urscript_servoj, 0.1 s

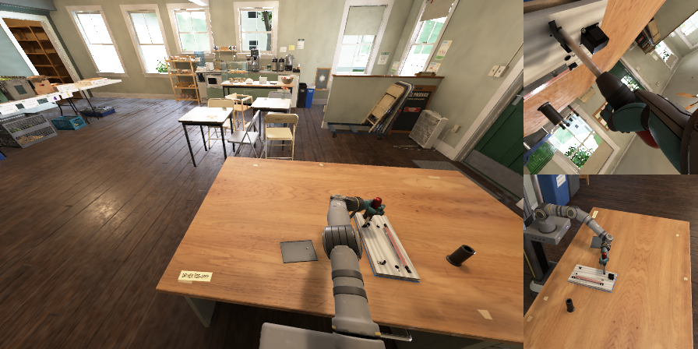R joints -1 74 -24 49 -73 65 29, 595 -298 157, -49 -87 -5, 87 -49 -6, 0, tips 30 55 85, 16 30 60, 5 29 59. Torso joints 504. Base. Camera 26 170 732, 80 11 -59, 13 -99 0
servoj([-0.0251, 1.2911, -0.4124, 0.8510, -1.2715, 1.1377, 0.4994])
rq_move(255)
set_thumb([0.030, 0.055, 0.085])
set_index([0.016, 0.030, 0.060])
set_middle([0.005, 0.029, 0.059])
set_torso([0.504])
set_base([0.000, 0.000, 0.0000])

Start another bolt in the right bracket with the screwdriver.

servoj([-0.0256, 1.2904, -0.4124, 0.8506, -1.2712, 1.1386, 0.4978])
set_thumb([0.028, 0.062, 0.081])
set_index([0.018, 0.037, 0.045])
set_middle([0.005, 0.039, 0.045])
set_base([0.000, 0.000, -0.0001])
